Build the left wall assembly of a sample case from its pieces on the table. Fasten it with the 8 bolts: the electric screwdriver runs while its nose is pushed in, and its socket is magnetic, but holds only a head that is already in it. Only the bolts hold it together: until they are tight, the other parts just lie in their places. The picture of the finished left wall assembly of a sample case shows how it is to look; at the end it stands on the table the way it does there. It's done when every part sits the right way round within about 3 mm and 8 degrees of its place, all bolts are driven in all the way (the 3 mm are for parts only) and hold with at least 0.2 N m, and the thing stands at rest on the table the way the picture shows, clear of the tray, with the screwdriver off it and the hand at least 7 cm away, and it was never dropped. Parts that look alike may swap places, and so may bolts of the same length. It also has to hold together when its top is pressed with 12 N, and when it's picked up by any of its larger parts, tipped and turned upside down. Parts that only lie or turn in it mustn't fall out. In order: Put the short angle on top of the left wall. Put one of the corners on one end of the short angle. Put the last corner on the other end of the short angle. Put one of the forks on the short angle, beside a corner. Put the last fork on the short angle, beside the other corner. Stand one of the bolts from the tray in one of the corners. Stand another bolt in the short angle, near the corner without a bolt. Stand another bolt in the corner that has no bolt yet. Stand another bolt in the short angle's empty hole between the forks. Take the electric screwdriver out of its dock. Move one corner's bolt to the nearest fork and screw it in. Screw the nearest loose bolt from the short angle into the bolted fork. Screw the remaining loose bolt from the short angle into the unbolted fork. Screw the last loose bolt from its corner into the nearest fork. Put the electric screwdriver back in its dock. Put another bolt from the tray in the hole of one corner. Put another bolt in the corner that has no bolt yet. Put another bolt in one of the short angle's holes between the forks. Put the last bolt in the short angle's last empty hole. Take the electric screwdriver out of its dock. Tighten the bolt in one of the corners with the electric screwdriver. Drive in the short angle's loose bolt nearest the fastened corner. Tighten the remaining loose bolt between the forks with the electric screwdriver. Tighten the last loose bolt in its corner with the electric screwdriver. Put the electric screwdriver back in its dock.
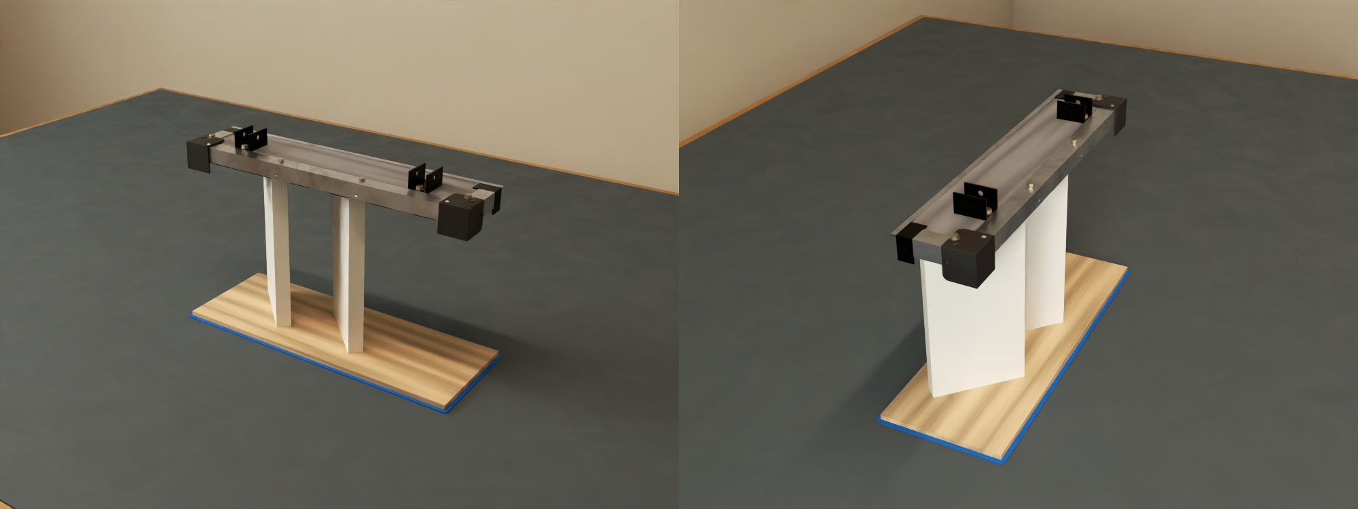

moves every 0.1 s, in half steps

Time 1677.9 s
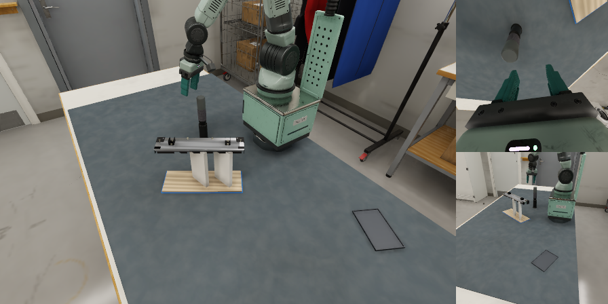C540 R462614479481598506451496413056e529496480

R524506521489556488500
R526506520489554488500
R527506518489554488500
R525506515491554487500
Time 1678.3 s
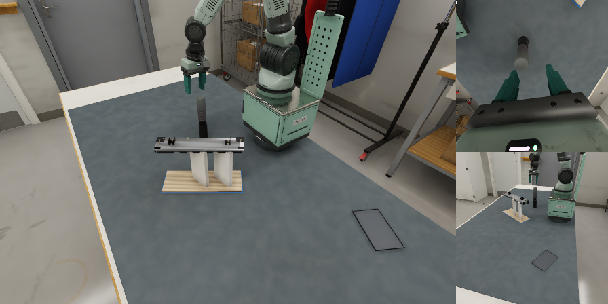C540 R468615483492600504421496438056e528496481

R525508513491552487500
R522512512492548488500
R518516511493536493500
R512518508496524496500
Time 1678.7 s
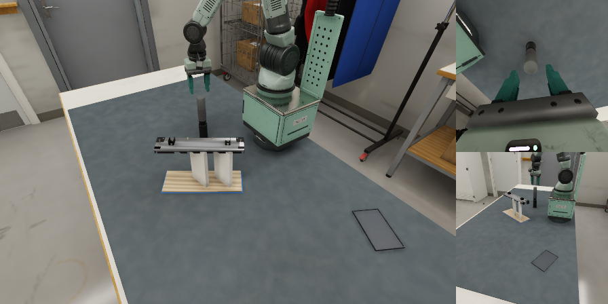C540 R472617485499600500406499465056e526497480

R507520505497512497500
R501518501
R500514500
hold
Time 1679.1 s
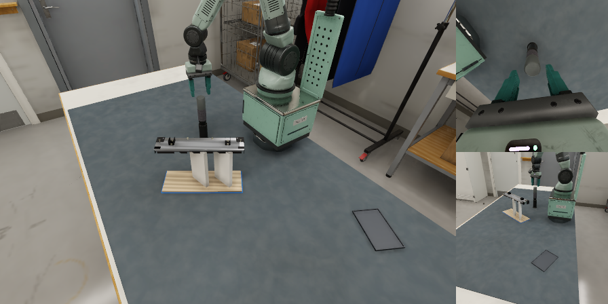C540 R472621486500600500405500468056e523498479

R500504500
hold
R500500500
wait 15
R500502500
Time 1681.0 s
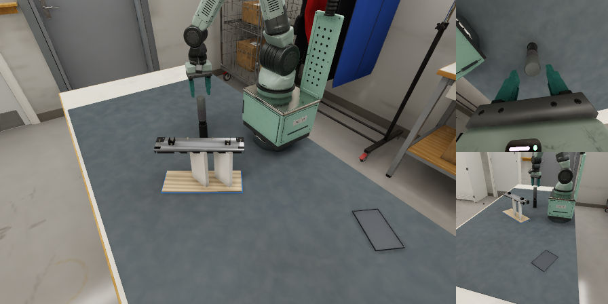C540 R472621486500600500405500468056e522498479

R500510500
R500520500
R500532500
R499546499
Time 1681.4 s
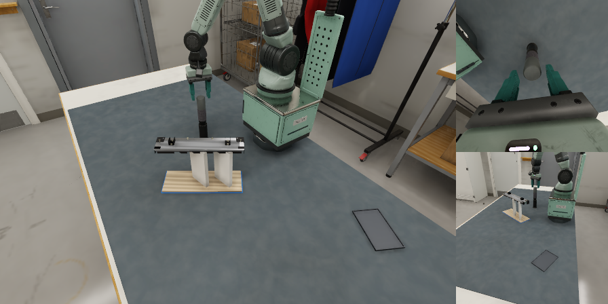C540 R472626486500600500405500468056e519500477

R500556497
R500556497
R499544499
R499532499
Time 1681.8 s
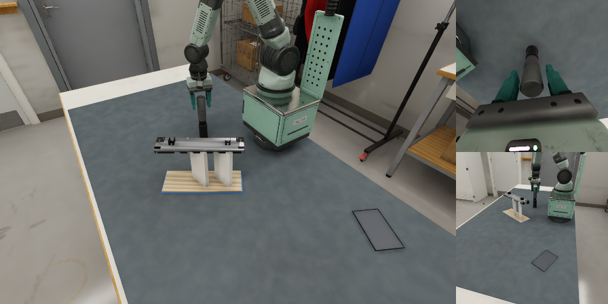C540 R472636485501600500405501468056e509505475

R500522500
R500514500
R499510501
R500506500
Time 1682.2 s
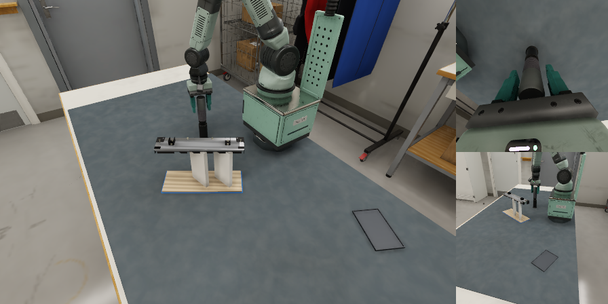C540 R472639485500600500405500468056e505507475

hold
R500500500
R500500500500502500460
R500500500500502500460
R500500500500500500460
